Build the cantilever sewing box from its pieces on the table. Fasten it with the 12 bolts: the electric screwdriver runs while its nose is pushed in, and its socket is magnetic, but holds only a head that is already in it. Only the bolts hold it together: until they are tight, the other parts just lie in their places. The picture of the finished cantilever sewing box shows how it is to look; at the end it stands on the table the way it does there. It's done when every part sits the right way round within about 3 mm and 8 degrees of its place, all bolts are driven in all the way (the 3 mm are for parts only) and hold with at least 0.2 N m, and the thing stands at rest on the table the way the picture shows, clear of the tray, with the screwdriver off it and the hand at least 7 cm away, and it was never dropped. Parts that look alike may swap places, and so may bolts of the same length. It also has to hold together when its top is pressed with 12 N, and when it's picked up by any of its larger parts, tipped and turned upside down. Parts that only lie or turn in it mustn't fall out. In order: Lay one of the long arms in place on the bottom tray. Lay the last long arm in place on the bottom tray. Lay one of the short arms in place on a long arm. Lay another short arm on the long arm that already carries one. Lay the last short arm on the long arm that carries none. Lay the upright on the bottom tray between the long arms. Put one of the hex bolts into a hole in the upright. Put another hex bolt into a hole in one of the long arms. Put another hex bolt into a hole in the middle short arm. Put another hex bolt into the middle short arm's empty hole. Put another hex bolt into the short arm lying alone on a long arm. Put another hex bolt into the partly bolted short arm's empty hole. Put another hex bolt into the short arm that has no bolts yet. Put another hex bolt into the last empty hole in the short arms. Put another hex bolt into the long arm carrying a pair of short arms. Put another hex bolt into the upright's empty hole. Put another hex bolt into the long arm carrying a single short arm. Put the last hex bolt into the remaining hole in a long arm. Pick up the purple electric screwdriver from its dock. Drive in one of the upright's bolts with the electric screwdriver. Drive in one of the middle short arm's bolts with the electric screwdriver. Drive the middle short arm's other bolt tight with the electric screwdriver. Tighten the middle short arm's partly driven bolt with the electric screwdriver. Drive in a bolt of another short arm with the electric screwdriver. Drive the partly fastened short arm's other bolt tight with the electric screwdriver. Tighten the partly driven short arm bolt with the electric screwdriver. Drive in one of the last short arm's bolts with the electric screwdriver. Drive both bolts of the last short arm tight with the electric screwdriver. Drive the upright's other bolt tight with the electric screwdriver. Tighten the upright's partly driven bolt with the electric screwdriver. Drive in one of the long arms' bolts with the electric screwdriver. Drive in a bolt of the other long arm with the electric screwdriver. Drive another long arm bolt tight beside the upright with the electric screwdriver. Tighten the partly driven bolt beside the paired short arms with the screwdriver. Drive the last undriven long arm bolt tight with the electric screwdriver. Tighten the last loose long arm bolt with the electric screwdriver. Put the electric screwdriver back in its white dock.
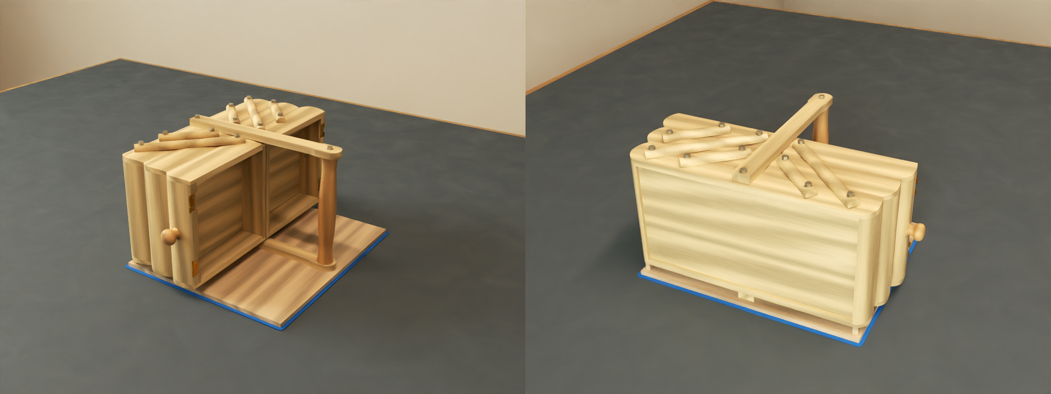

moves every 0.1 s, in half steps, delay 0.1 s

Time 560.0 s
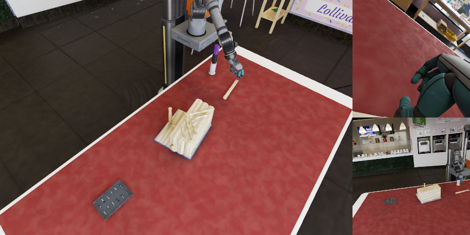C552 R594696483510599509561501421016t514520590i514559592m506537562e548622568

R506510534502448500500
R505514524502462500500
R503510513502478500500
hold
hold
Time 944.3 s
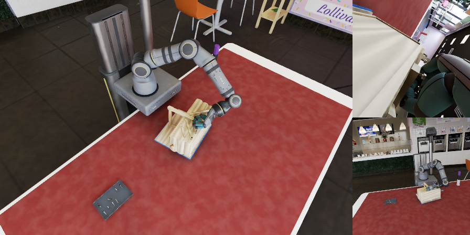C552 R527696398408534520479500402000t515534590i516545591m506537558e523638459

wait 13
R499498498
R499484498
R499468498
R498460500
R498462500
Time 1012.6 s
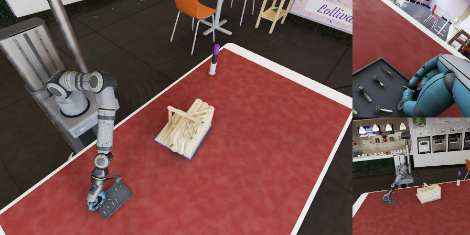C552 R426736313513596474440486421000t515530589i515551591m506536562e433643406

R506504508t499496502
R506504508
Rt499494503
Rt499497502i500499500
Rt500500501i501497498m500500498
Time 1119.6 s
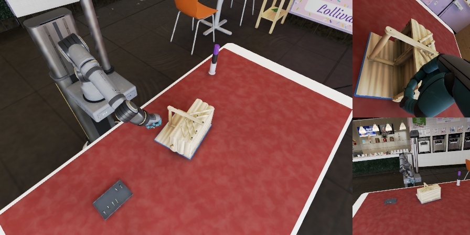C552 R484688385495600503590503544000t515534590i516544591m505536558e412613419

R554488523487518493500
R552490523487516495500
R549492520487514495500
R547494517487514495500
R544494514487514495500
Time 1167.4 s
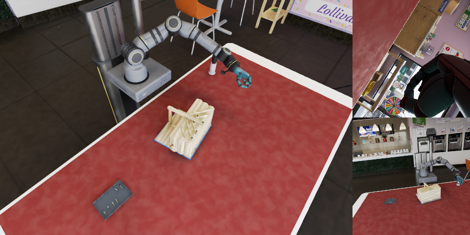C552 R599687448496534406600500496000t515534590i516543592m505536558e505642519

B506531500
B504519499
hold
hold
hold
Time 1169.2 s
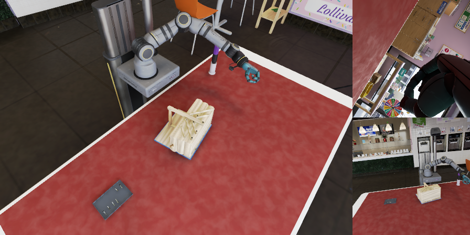C552 R610686456496534406600500496000t515534590i516543592m505536558e516642527

R496486493504506499500
R489472487508512500500
R474464471517528498500i500500499
R460464453526542496500t500498500i500503500m500500502
R441472435535558490500t500496500i499505500m500499503
R426482423540568487500i499505501
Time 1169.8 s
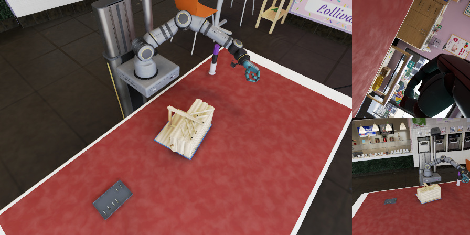C552 R606681452483543411598500481000t515534590i516544591m505536559e516637521

R416494414540572481500m500500502
R411502409539572476500
R409512407536572471500i500501500m500501501
R407520406532572471500
R409526408528572468500
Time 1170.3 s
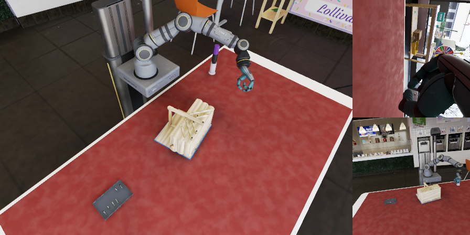C552 R587681434453571447574499433000t515530590i515549592m505536562e517632506

R408530410523572464500
R408536410517572461500
R410544411514570460500
R420548421509564461500
R433550435506556466500
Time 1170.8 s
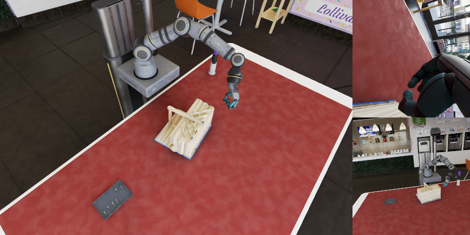C552 R566690415458590488526499403000t515530590i515549592m505536562e516631494

R454546458502540474500
R473540475502524484500
R488526489500510492500
R495514495
hold
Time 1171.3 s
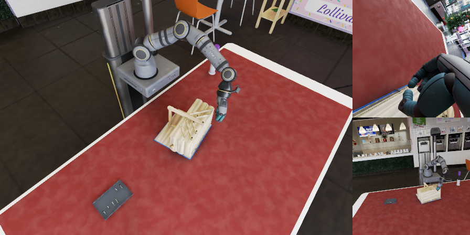C552 R557700406474597501497500400000t515530590i515549592m505536562e516633488

hold
hold
hold
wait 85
B505499500
B517495501
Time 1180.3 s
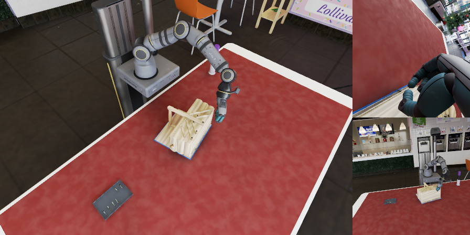C552 R557700406474597500497499400000t515530590i515549592m505536562e517633488

B532490502
B544487503
B548486503
B543487502
B531490501
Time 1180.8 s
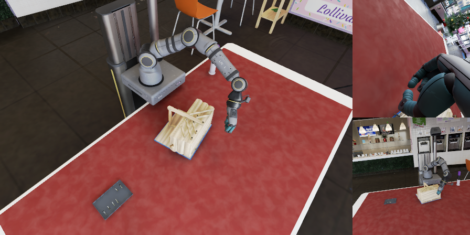C552 R568701390474597500497500400000t515530590i515549592m505536562e526633474

B516495501
hold
hold
hold
hold
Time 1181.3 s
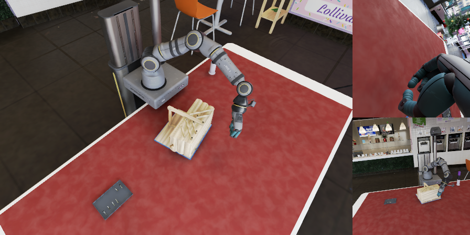C552 R571700385474597500498499400000t515530590i515549592m505536562e530633466

hold
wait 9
R499500496500502500500t500496501i500504500
R497504485501512504500t500490501i499509500
R487512476501522506500t499489501i498510499
R461528474502530511500i499507500
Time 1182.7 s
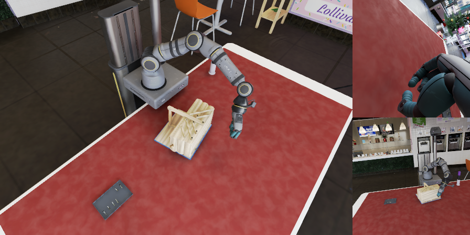C552 R571700384474596501495499400005t515527591i515553592m505536562e531634465

R433544478501534513500t499496500
R410558483503536515500i500501500
R402566487505538514500
R399570493505536514500
R404568498505534512500
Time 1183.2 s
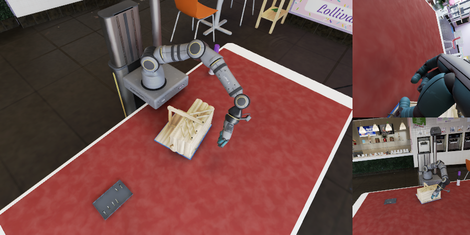C552 R557710380466593510470500405016t514519591i514559592m505536562e533641460

R416564501504528511500
R430556500504522507500
R450546503503514505500
R466534504501510502500
R485518505
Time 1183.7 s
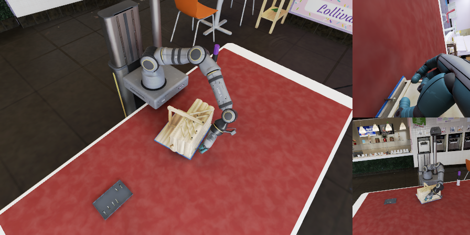C552 R539724380462590521451500413016t514519591i514559591m505536562e534646456

hold
hold
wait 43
R498500500t500502500i500499500
R496510501502500500500t500502499
R495524505t500503499i500498499m500500498
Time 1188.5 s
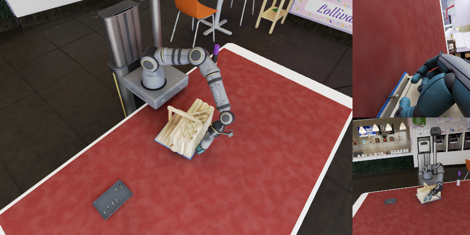C552 R537727381462590522449499414016t514520591i514559591m505536562e534647456

R492534506
R492534506m500500497
R491530504i500499500
R491524504m500500498
R493516503
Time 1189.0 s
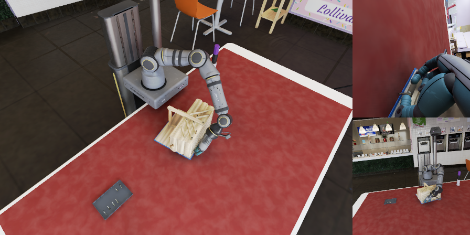C552 R535734382462590523449500414012t514522590i514557591m505536559e535650456

Rt501501500i500499500
hold
R498500500i500499500
Rt500501500i500499500
Ri500499500
Rt500501500i500499500
R500500500t500500501i500500501m500500504
R500502500
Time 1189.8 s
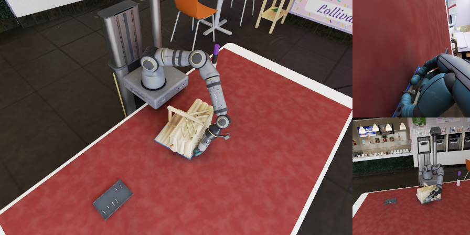C552 R534735382462590522449500414010t514524590i515555591m505536558e535651456

R500504500t500499500
hold
R499504498
R498504500
R498506500i500499500
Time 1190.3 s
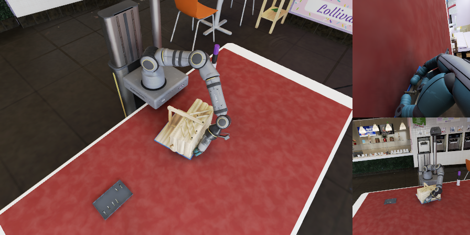C552 R535736382462590522449500414010t514523590i515555591m505536562e535651456

Rt500503499i500497499m500500499
Rm500500497
R500504500
Rt500502500i500498500m500500497
Rm500500497
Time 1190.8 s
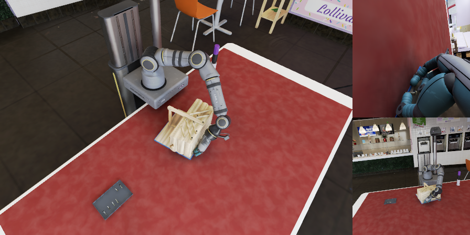C552 R534736382462590522449500414007t514525589i515553590m505536560e535651456

Ri500498500
R500504500t500501500m500500497
Ri500498500
Rt501502500m500501498
hold
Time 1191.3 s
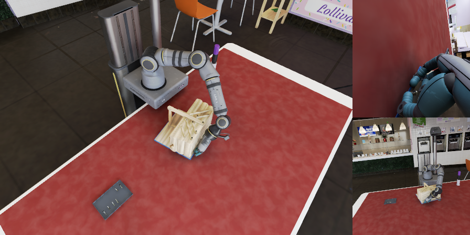C552 R535736382462590522449500414004t514527589i515552590m505537556e535652456

hold
Ri500498500
hold
hold
Rt501501500i500499501
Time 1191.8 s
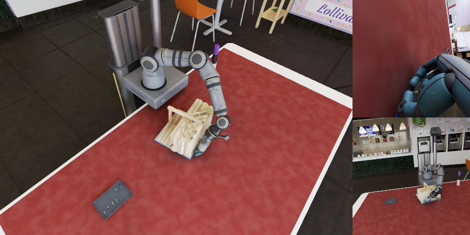C552 R535736382462590522449500414003t514528589i515550590m505537555e535652456

hold
Rt501501500
Rt500502500i500499500
hold
hold
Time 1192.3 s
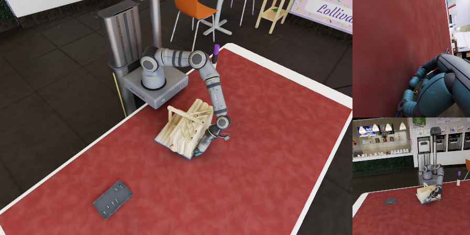C552 R535736382462590522449500414001t515530589i515549590m505537555e535652456

hold
R500506500i500498501
hold
hold
Rt500501500
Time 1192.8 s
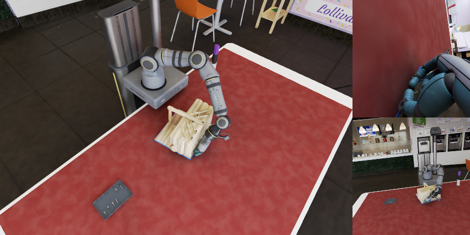C552 R534736382462590522449500414000t515531589i516548590m505537555e535652455

hold
hold
hold
Re494490490
Ri500498500
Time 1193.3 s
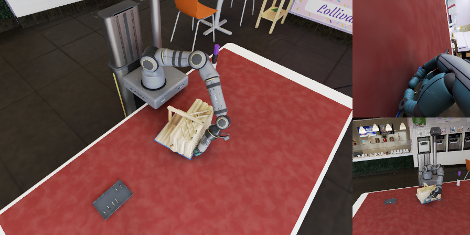C552 R534736382462590522449500414000t515531589i516548590m505537555e535652455

hold
hold
Ri500499501
hold
hold
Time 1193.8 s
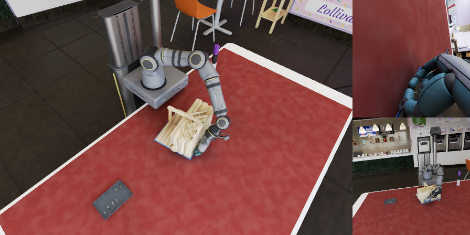C552 R534736382462590522449499414000t514532589i516547589m505537555e534650454

hold
Rt500501500
hold
hold
hold
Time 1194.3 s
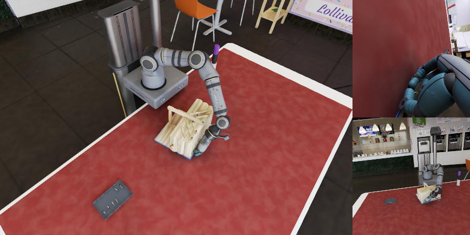C552 R534736382462590522449499414000t514532589i516547590m505537555e534650454

hold
Ri500498500
hold
hold
Ri500499501
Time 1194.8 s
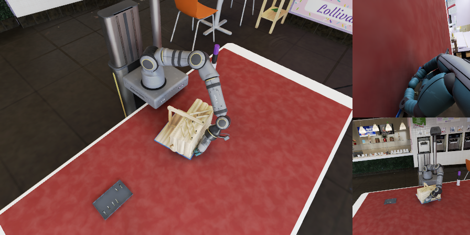C552 R534736382462590522449500414000t514532589i516547589m505537555e534650454

hold
hold
hold
hold
hold
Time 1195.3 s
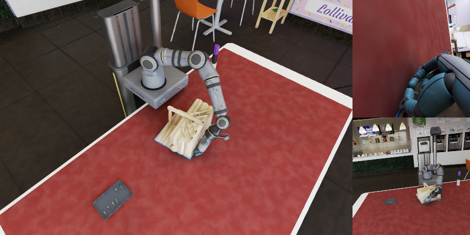C552 R534736382462590522449499414000t514532589i516547590m505537555e534650454

hold
hold
R504506501
R509504498
R514502495t500500501m500500501
R518498492
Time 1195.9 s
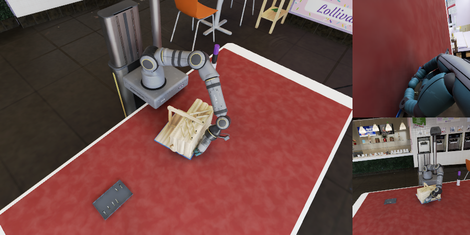C552 R535736382462590522449500414000t514532589i516547590m505537555e534651454

R519494488
R519490488t500501500i500499501m500500501
R518486486i500499500
R517486488
R512490491i500499500
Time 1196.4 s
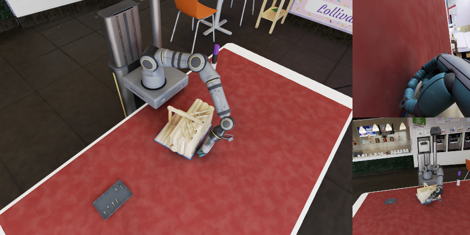C552 R539735380462590522449500414000t515533589i516546591m505537556e534653452

hold
hold
Rt500501500
Rm500499501
Ri500499500
hold
Rt500501500
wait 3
Rt500501500
hold
Ri500499499
hold
hold
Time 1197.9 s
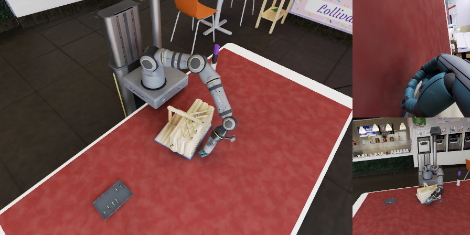C552 R541734378462590522449500414000t515534590i516545591m505536557e533653451

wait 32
R498486500i500499500m500500501
R493472503t500499500i500501500m500500502
R488466507t500492501i499508501m500501503
R481470512m500501503
R483482512m500500502
Rt500497500m500500503
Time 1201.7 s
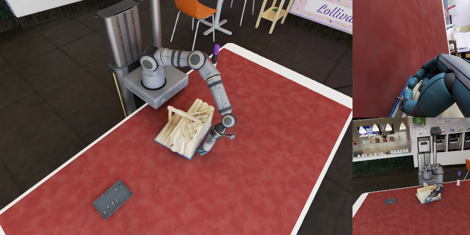C552 R539729380462590522449500414002t515529591i515550592m505537560e533648453

hold
Rm500500501
hold
hold
hold
hold
hold
hold
hold
R500498500
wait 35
R496504499i500499500
R490516500t500503499i500497499m500500499
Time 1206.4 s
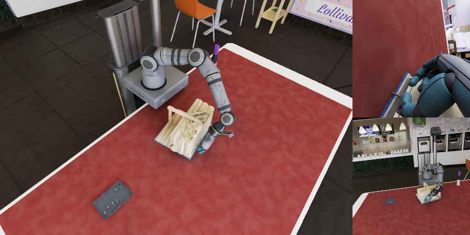C552 R538728381462590522449500414006t514526591i515553592m505537562e533647454

R485530503m500500497
R483534504
R487532503500500498500m500500497
R489528504m500500498
R493522503t500501500i500499500m500500498
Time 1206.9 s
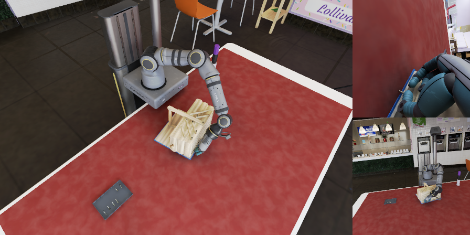C552 R535733381462590523449500414002t515529590i515550591m505537559e534649454

R496514501
Rt500499501i500501501m500500502
R498502500t500500501i500501501m500500505
hold
Rm500500502
